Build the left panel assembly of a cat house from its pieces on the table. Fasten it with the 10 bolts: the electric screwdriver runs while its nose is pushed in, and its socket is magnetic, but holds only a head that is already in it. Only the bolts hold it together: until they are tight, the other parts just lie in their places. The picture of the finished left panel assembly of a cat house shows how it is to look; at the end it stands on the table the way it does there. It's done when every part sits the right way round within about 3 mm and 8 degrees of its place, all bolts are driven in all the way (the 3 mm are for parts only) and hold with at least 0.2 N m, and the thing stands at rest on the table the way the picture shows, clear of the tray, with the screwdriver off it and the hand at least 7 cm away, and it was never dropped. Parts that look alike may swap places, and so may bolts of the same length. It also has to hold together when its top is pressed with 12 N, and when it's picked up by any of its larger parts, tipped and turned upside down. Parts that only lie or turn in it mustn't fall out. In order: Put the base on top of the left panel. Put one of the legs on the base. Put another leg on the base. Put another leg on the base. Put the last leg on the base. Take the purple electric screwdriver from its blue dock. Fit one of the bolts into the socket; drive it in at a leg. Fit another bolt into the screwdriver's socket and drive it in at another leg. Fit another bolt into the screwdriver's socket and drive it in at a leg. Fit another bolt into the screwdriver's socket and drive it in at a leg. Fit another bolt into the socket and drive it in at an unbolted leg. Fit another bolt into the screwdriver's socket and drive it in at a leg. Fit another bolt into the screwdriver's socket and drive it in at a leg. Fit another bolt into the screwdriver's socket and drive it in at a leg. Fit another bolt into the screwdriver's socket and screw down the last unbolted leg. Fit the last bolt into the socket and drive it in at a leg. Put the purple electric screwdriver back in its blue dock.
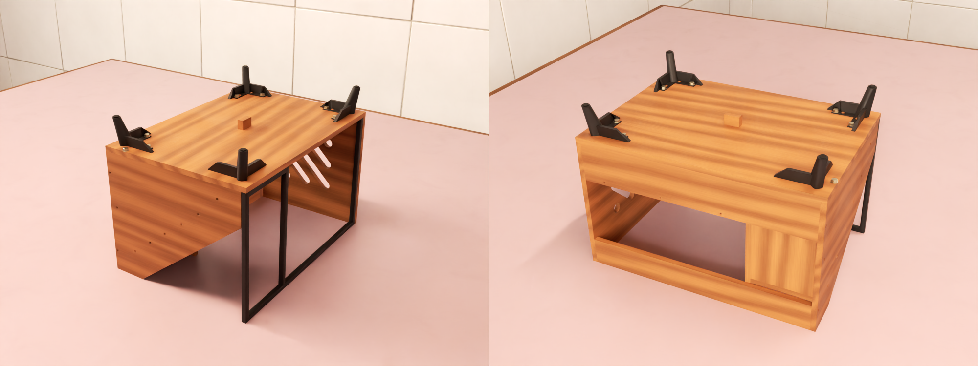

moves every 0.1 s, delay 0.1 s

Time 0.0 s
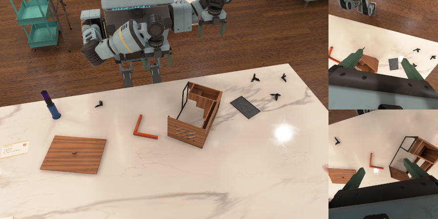C550 R489692479500600500598500521110e419670480 L559686535500600500598500521110e591648603

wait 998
R500498500 L500498500
R500491500 L500492501e498490503
R500482501499500500500e499482503 L500483501499500500500e496479505
R500476501e499475504 L500477501e495471505
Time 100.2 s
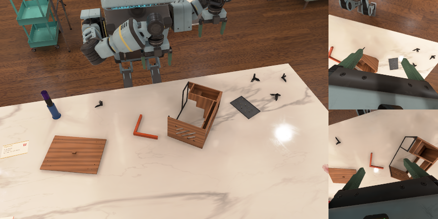C550 R489687480500600499598500521110e419666481 L559682536500600499598500521110e590644604

R500477501e499475505 L500477500e496470504
R500481499e498478504 L500480499e496473502
R500489499501500500500 L500488499501500500500
R500498499 L500497499
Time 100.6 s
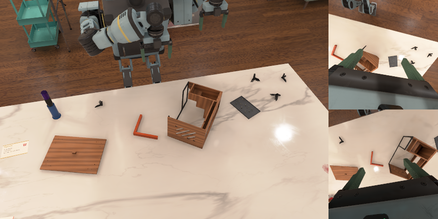C550 R489679480500600499598500521110e419658482 L559674536500600499598500521110e589634606

R500501499
hold
hold
hold
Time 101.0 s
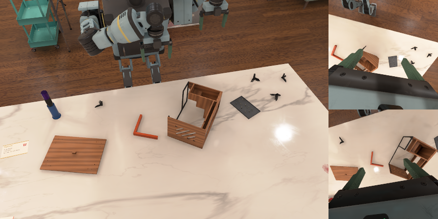C550 R489679479500600500598500521110e419658483 L559674535500600500598500521110e588633605

R500500500
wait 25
R497501498500503500500
R494503496500508500460e491496499
R489506493500514500460e483490499
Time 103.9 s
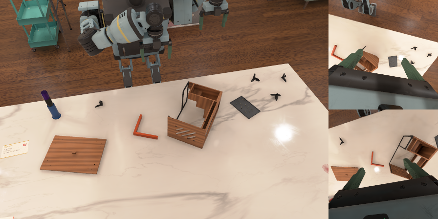C550 R488680479500600500598500517110e418658482 L559674535500600500598500521110e588633605

R486507490500520500460e478485500
R482509487500526500460e474481501
R480511485500529500460e471478503
R478514484500531499462e472483503
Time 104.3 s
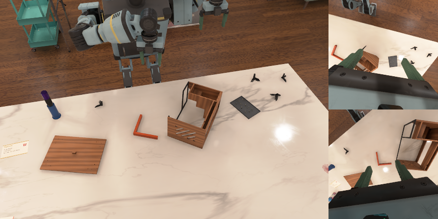C550 R481683474500600500599500485059e410652482 L559674535500600500598500521110e588633605

R478515484500532499500
R477515485501532500500
R477514486500531500500
R476514486500531500500e477502500
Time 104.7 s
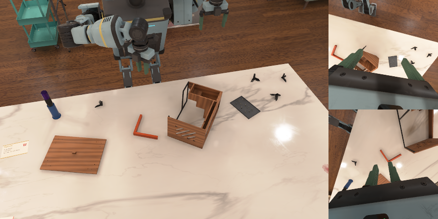C550 R472690467500600500581500441028e398649482 L559674535500600500598500521110e588633605

R476513486500532500500
R477512485500532500500
R477513484500531500500
R477513483500531500500
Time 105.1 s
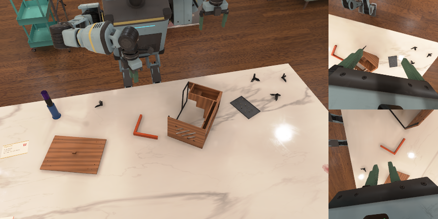C550 R462696461500600500545500411028e389650482 L559674535500600500598500521110e588634605

R477512484500532500500
R477513484500532500500e483502502
R477514484500532500500
R477514484500531500500
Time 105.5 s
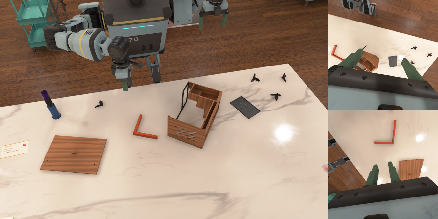C550 R452701454500600500498500400028e381652483 L559674535500600500598500521110e588633605

R477516485500531500500
R477514484500532500500
R477514484500532500500
R477513483500531500500
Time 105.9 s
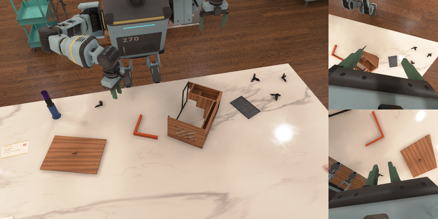C550 R442708447501600500452500412028e374655484 L559674535500600500598500521110e588633605

R477513483500531501500
R477513484500532501500
R476513484499532500500
R476513484499531500500
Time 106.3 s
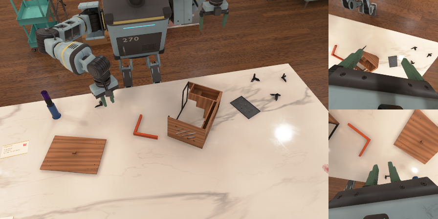C550 R432713440500600500417500444028e370658484 L559674535500600500598500521110e588633605

R477513483500531500500
R478513484500532500500
R478514485500532500500
R477514485500531500500
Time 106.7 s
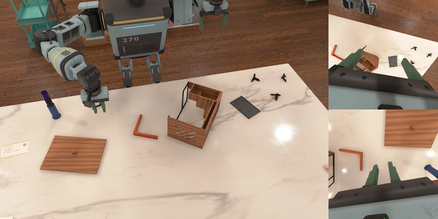C550 R422719433500600500401500488028e366661485 L559674535500600500598500521110e588633605

R477513484500531500500
R477514484500532500500
R477515484500532500500e497504500
R477514484500531500500
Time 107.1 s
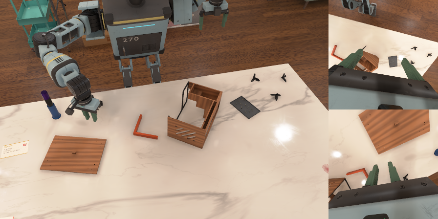C550 R411726425500600500409500540028e363664485 L559674535500600500598500521110e588633605

R477513484499531501500
R477513485499531501500
R478513486500531500500
R479513485500531500500
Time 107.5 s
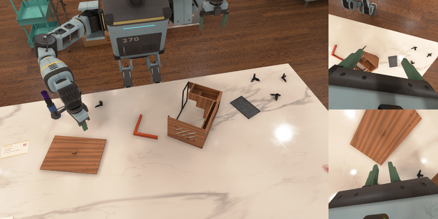C550 R402731419500600500432500574028e363666485 L559674535500600500598500521110e588633605

R479513483500532500500
R478513484500532500500
R478513485500531500500
R480512486500528500500
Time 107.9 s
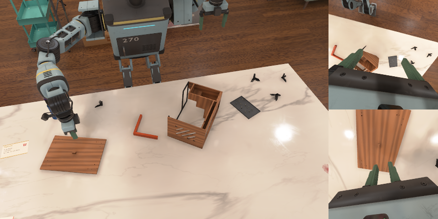C550 R393737412500600500474500597028e365671484 L559674535500600500598500521110e588633605

R482510487499524501500
R487507491499518501500
R491504494500511500500
R495503497500506500500
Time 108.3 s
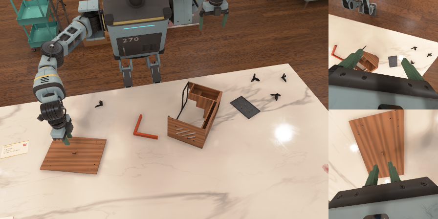C550 R386740407500600500506500600028e369674482 L559674535500600500598500521110e588633605

hold
hold
hold
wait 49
R500504500
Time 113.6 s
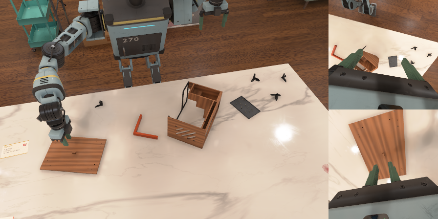C550 R385741407500600500509500600028e370675482 L559674535500600500598500521110e588633605

R500510500
R500520500
R499529500
R498535500
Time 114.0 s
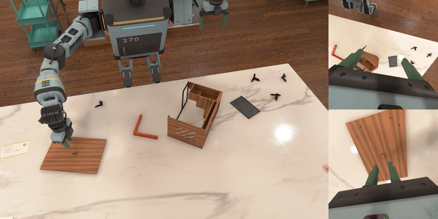C550 R385747407500600500509500600028e370677481 L559674535500600500598500521110e588633605

R498536499
R499532499
R500527500
R500520501
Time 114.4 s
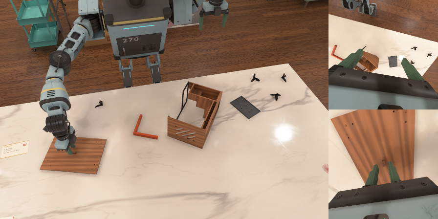C550 R384763407500600500509500600028e375688481 L559674535500600500598500521110e588633605

R501514501
R501508500
R500504500
R500502500
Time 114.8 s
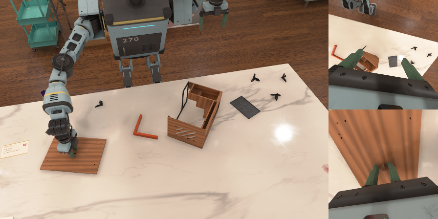C550 R385767407500600500509500600028e376690481 L559674535500600500598500521110e588633605

R500501500500500500472
hold
hold
hold
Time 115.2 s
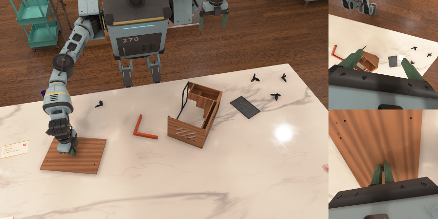C550 R385767407500600500509500600008e376691481 L559674535500600500598500521110e588633605

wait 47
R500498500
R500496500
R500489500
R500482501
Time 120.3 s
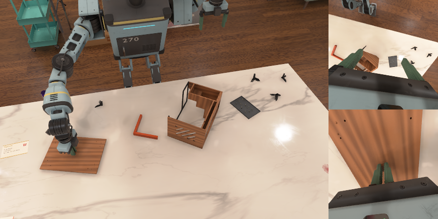C550 R385766407500600500509500600007e376690481 L559674535500600500598500521110e588633605

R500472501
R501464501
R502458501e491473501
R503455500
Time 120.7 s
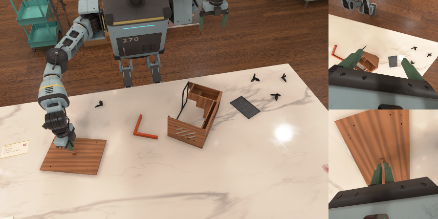C550 R385753407500600500509500600009e371683481 L559674535500600500598500521110e588633605

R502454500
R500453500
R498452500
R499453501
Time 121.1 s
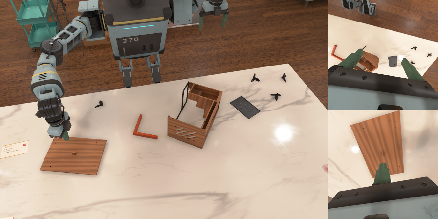C550 R385733407500600500509500600000e369672482 L559674535500600500598500521110e588633605

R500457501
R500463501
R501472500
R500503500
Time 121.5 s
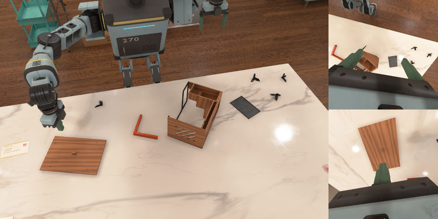C550 R385714408500600500509500600000e370663483 L559674535500600500598500521110e588633605

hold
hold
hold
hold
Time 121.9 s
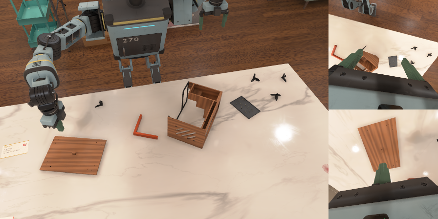C550 R385718408500600500509500600000e369664483 L559674535500600500598500521110e588633605

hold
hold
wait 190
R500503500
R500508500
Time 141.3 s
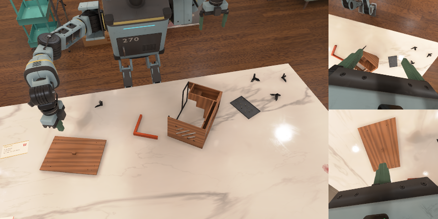C550 R385718408500600500509500600000e369664483 L559674535500600500598500521110e588633605

R501518499500500500528
R503530499
R503538498
R502539497
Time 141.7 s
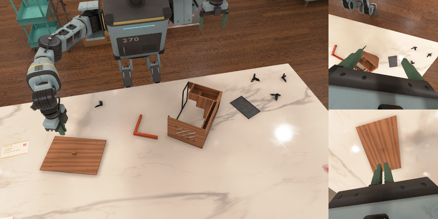C550 R386728407500600500509500600022e369670482 L559674535500600500598500521110e588633605

R501533497
R500523498
R499513499
R499506499
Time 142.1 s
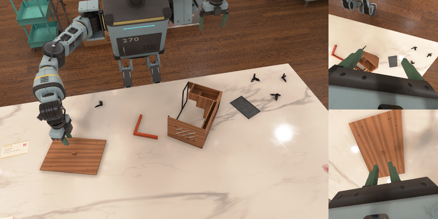C550 R386740406500600500509500600028e371675481 L559674535500600500598500521110e588633605

hold
hold
hold
hold
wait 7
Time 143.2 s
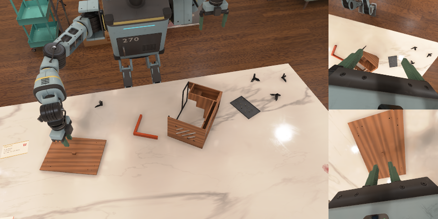C550 R386741406500600500509500600028e371676481 L559674535500600500598500521110e588633605

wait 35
R500503500
R500509500
R500518500
R500527501
R500534501
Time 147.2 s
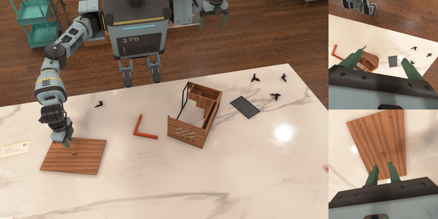C550 R386745406500600500509500600028e372678481 L559674535500600500598500521110e588633605

R499538499
R498535499
R498528499
R499519499
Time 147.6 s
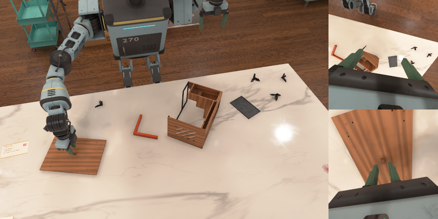C550 R386760406500600500509500600028e375687480 L559674535500600500598500521110e588633605

R500513499
R500508499
R500505500
hold
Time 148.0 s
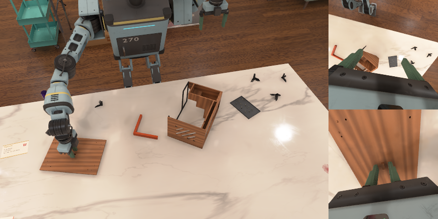C550 R385767406500600500509500600028e379691480 L559674535500600500598500521110e588633605

R500501500
hold
R500500500500500499472
hold
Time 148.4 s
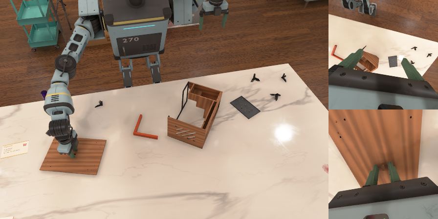C550 R385767406500600500509500600028e379692480 L559674535500600500598500521110e588633605

hold
hold
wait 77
R500499500
R500497500
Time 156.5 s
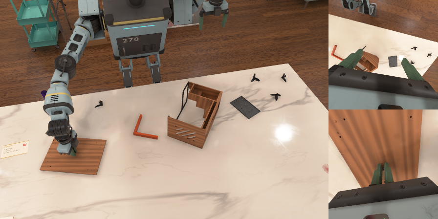C550 R385767406501600500509500600007e379692480 L559674535500600500598500521110e588633605

R500492500
R501486501
R501479501
R500472501
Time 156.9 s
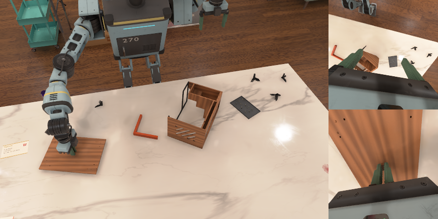C550 R385763406500600500509500600007e375688480 L559674535500600500598500521110e588633605

R499466501
R500463501
R501462501
R502461501
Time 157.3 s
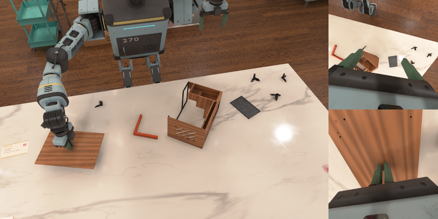C550 R385749406501600500509500600007e371679481 L559674535500600500598500521110e588633605

R502459500
R502458499
R501458498e506478500
R500459499
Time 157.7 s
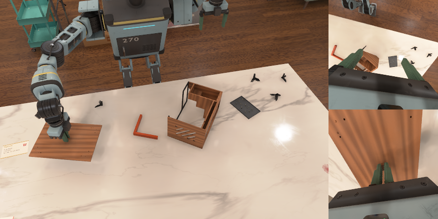C550 R386731406501600500509500600007e370670482 L559674535500600500598500521110e588633605

R500460500
R499467501
R498471500
R498480500
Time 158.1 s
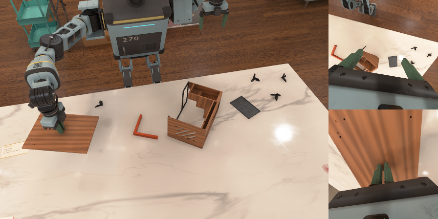C550 R386715406501600500509500600007e372663482 L559674535500600500598500521110e589632605

R499488500
hold
hold
hold
